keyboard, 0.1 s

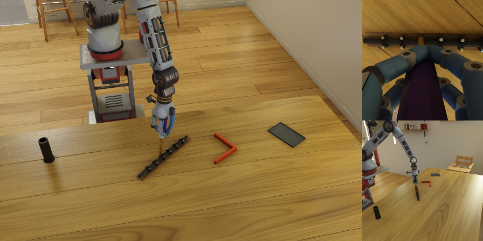R -70 981 1092, -7 99 -10, 62 12 77, 0, tips 21 -1 143, 18 9 146, -18 5 144, -18 -6 145. Base. Camera 1125, 0 64 76, 100 -1 0

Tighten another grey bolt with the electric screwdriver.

> d5 f2 w5 k2 j2
